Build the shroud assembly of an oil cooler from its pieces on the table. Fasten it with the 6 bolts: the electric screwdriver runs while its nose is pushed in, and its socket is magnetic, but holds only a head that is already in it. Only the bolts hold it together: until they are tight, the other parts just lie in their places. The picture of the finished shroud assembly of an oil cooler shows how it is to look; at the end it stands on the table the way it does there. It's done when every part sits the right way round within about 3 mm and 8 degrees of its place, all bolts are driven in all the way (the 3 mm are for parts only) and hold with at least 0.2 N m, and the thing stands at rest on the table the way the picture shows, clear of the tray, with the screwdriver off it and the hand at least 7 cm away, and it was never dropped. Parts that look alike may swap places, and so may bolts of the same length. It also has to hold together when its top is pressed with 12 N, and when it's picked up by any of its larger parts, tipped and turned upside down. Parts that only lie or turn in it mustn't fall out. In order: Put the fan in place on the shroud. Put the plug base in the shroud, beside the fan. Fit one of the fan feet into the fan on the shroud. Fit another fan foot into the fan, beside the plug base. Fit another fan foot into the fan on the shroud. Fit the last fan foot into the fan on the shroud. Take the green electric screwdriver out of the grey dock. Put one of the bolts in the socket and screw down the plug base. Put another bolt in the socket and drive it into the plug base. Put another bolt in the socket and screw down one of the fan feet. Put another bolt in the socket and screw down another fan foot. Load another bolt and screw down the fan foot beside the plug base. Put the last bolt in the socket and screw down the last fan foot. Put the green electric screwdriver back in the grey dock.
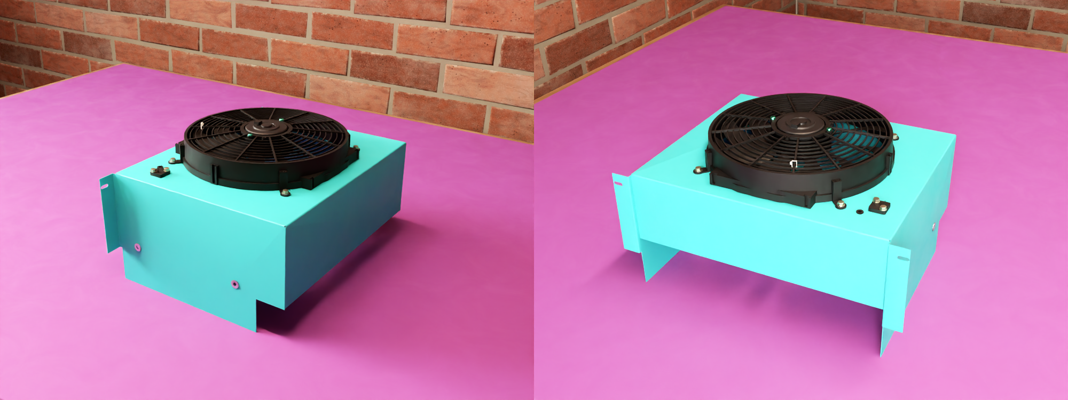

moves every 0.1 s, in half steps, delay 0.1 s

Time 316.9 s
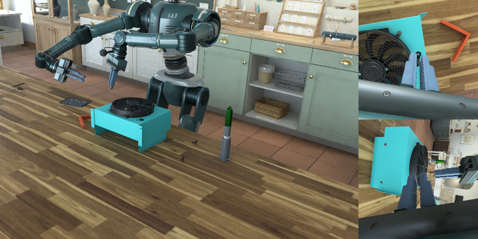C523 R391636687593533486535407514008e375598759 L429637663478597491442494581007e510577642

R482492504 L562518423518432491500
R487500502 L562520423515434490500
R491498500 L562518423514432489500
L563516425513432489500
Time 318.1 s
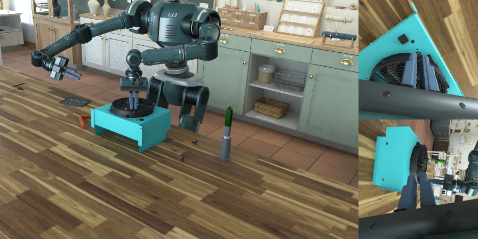C523 R388634688593533486535407514008e376596756 L458649628499600500401499485007e532583638

L500500500
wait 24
L500502500
L499506503499500498500
L501512506497500499500
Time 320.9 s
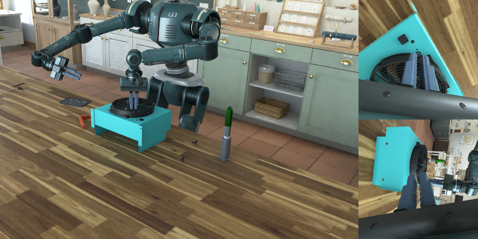C523 R388634688593533486535407514008e376596756 L458649628499600500401499485007e532583638

L501514506
L500512504
L501508502
L500506500
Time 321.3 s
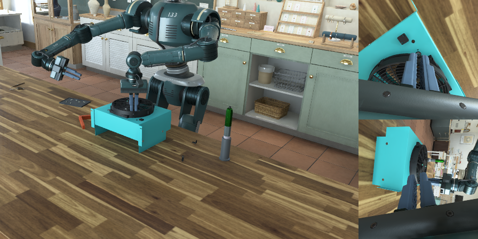C523 R388634688593533486535407514008e376596756 L458652629500600499401499485007e532584638

L500506500
hold
L500504500
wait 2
L503502501
hold
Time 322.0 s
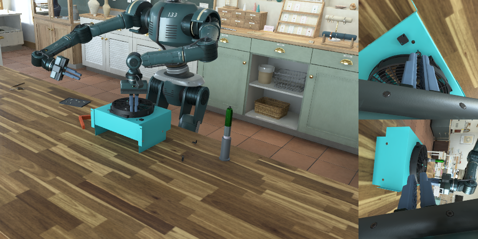C523 R388634688593533486535407514008e376596756 L458653629500600499401499485007e532584638

L501502502
L498502501
hold
L497502499
hold
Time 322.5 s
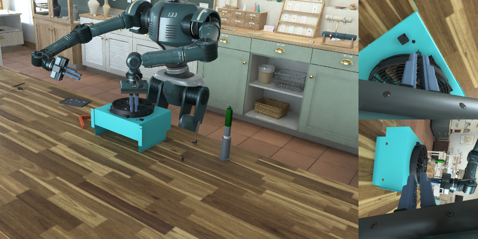C523 R388634688593533486535407514008e376596756 L458653629500600499401500485007e532584638

L496502497
hold
L501500497
L502502499
